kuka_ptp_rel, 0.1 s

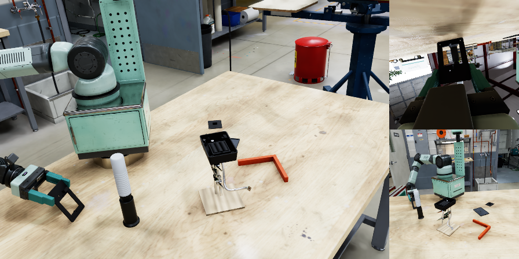R joints 88 83 40 112 12 49 37, 303 -130 82, 31 91 -27, -95 33 1, 71. Camera 1174 269 727, -87 2 -49, 7 99 -9

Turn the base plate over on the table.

PTP_REL {A1 -0.72, A2 -2.30, A3 -0.65, A4 1.11, A5 -0.48, A6 -2.37, A7 0.65}
GRIP(63.6)
